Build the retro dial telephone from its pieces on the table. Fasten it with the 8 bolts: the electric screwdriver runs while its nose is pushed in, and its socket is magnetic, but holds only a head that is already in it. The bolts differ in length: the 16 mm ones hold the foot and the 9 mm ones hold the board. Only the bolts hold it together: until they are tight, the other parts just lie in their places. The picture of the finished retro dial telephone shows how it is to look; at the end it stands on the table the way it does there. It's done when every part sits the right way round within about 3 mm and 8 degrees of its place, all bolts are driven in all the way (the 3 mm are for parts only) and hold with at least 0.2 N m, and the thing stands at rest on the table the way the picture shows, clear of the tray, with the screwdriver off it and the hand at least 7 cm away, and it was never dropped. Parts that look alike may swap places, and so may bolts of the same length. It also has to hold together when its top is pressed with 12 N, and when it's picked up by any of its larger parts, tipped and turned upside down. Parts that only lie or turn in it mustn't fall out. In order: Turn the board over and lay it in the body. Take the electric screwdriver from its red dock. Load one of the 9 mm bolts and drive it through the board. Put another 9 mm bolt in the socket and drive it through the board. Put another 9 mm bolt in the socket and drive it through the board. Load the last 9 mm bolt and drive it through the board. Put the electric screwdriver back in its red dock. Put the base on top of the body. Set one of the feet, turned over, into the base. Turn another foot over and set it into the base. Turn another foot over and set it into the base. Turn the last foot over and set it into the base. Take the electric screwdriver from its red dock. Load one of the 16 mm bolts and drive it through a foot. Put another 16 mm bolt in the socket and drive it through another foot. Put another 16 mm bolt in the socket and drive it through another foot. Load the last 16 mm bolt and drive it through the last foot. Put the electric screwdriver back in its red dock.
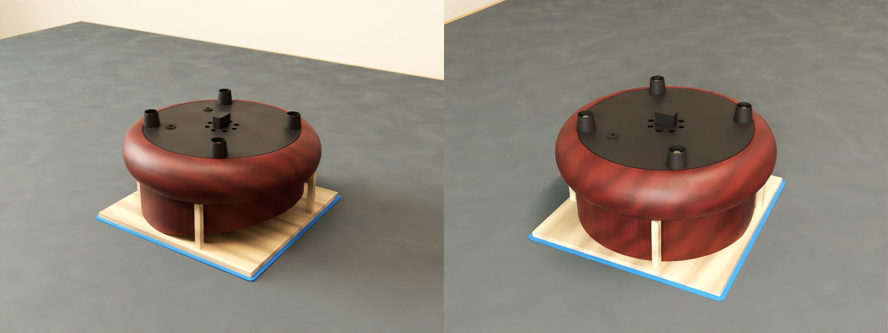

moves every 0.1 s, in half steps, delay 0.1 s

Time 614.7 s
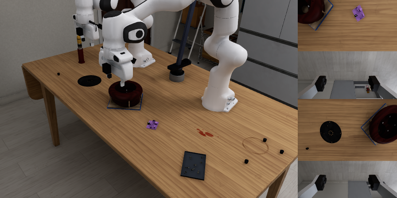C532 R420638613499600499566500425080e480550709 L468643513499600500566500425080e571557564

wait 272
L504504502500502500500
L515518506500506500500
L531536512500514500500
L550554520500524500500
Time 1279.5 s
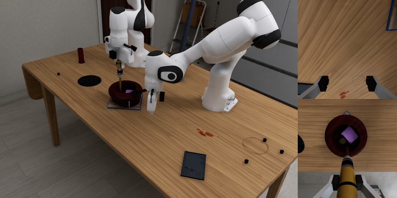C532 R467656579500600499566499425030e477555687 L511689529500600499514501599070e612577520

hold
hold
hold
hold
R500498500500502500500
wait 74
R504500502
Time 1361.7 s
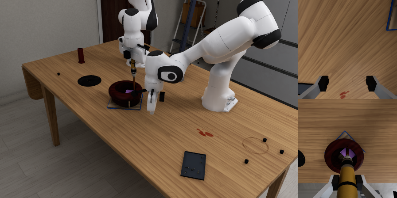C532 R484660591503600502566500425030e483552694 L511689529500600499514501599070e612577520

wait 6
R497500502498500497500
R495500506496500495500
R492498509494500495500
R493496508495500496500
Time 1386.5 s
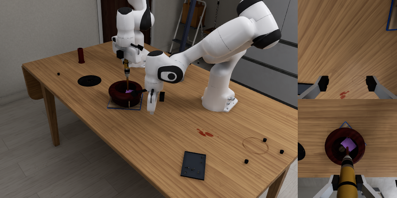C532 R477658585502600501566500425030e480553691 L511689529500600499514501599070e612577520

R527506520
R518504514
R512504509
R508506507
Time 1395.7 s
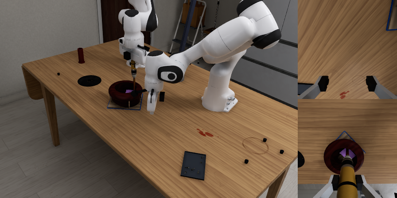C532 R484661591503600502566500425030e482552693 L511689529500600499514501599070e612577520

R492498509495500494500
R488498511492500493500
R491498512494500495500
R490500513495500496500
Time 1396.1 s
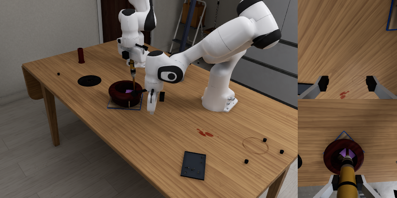C532 R483662593507600497566493425030e483552696 L511689529500600499514501599070e612577520

R488500511496500495500
hold
R498498504
R500498503
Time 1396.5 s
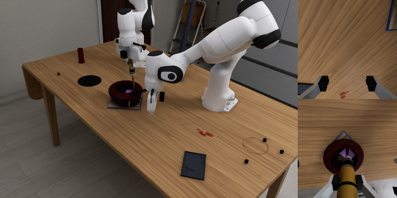C532 R481662594511599493565488425030e484551699 L511689529500600499514501599070e612577520

hold
hold
hold
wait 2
R497498502
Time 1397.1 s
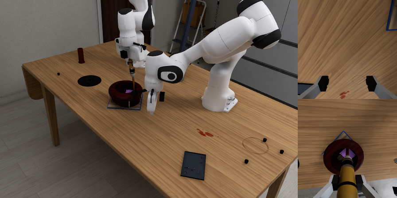C532 R481662594511599493565488425030e484551699 L511689529500600499514501599070e611577520

R495498506500500500500
R490500510498500497500
R488500514498500497500
R490500513498500497500
R493498510
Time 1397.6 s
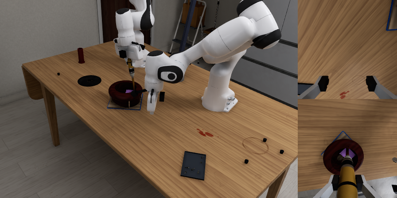C532 R480662596514598490565483426030e484551701 L511689529500600499514501599070e612577520

hold
hold
hold
hold
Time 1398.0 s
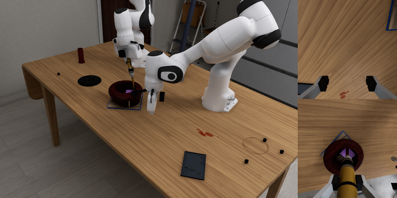C532 R479662597516598487565480426030e485550702 L511689529500600499514501599070e612577520

hold
hold
hold
hold
hold
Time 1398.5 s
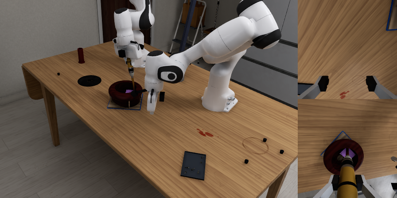C532 R479662597516598487565480426030e485550702 L511689529500600499514501599070e611577520

hold
hold
hold
hold
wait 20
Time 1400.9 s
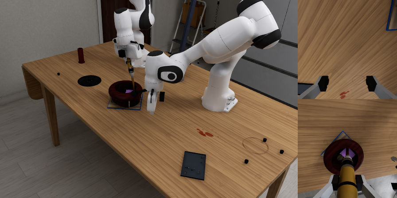C532 R479662597515598488565480426030e485550702 L511689529500600499514501599070e611577520

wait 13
R498500504
hold
R496502505
hold
R496502505
R496502505
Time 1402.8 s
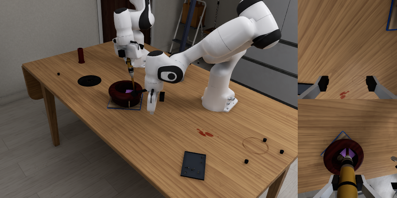C532 R479662597516598487564480426030e485550702 L511689529500600499514501599070e612577520

hold
R495502506
hold
R495502506
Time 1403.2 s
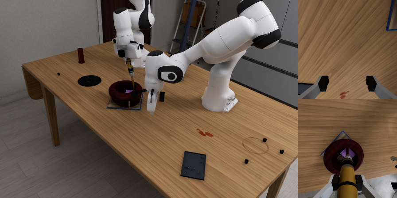C532 R479662597516598487564479426030e485550702 L511689529500600499514501599070e612577520

hold
R495502506
hold
hold
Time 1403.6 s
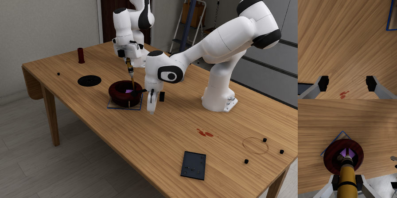C532 R479662597517598486564479426030e485550703 L511689529500600499514501599070e612577520

hold
hold
hold
hold
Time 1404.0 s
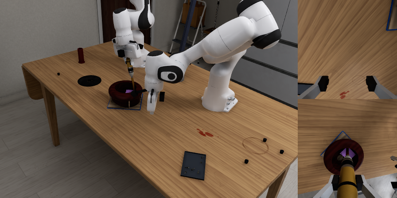C532 R479662597517598486564479426030e485550703 L511689529500600499514501599070e612577520

hold
hold
hold
hold
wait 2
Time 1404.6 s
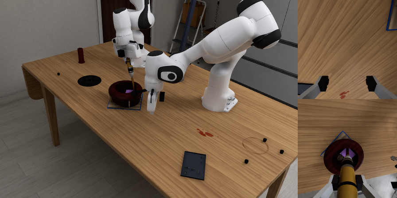C532 R479662597517598486564479426030e485550703 L511689529500600499514501599070e612577520

hold
hold
hold
hold
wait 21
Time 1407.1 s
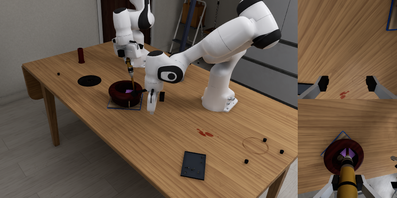C532 R479662597517598486564479426030e485550703 L511689529500600499514501599070e612577520

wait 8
R498502504
R500502503
R501502502
R501502502
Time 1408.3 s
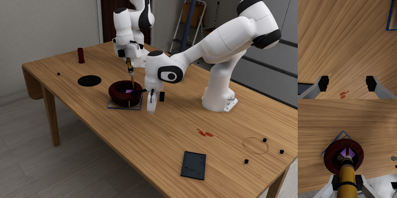C532 R479662597516598487564480426030e485550703 L511689529500600499514501599070e612577520

R501502502
R502502499
R502502499
R502502499
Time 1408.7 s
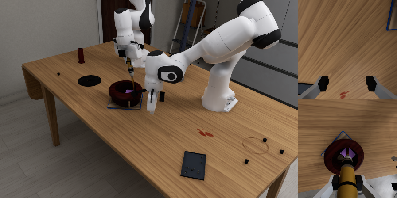C532 R479662597515598488565481426030e485550702 L511689529500600499514501599070e612577520

R504502499
hold
R503502498
hold
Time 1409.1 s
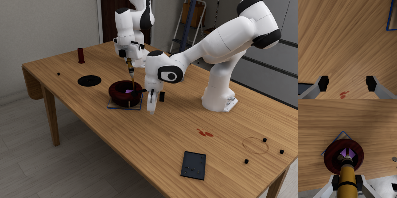C532 R480661596514598489565483426030e485551702 L511689529500600499514501599070e612577520

hold
R503502500
hold
hold
hold
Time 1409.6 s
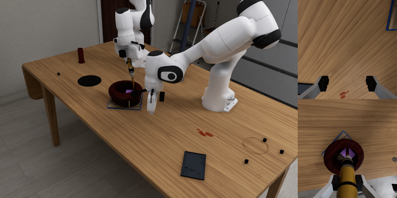C532 R480662596514599489565483426030e484551701 L511689529500600499514501599070e612577520

hold
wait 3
R503500498
R506500495503500500500
R508498491504500502500
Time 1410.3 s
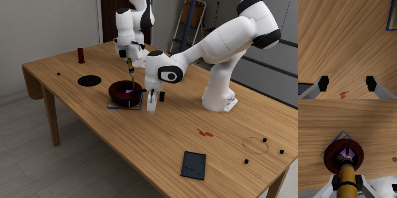C532 R480661596513599490565484426030e484551701 L511689529500600499514501599070e612577520

R508498491504500502500
R507498492503500500500
R508498491502500499500
R508498491502498499500
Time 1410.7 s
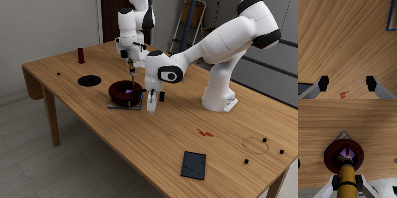C532 R482661594510599493565489425030e484551699 L511689529500600499514501599070e611577520

R508498491502498499500
hold
hold
hold
